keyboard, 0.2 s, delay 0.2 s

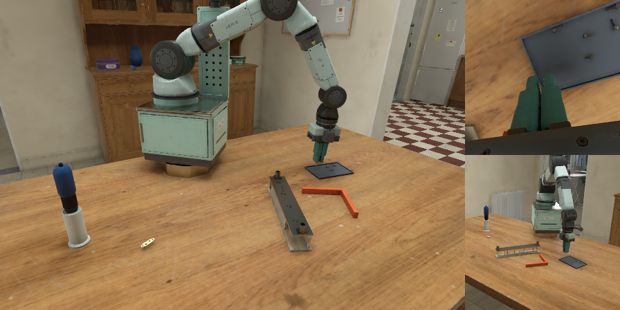R 309 410 926, -6 100 2, 99 5 16, 7. Camera 472, 1 40 92, 100 -2 0

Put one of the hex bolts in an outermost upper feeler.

> a22 r15 s22 i6 e5 j5 x7
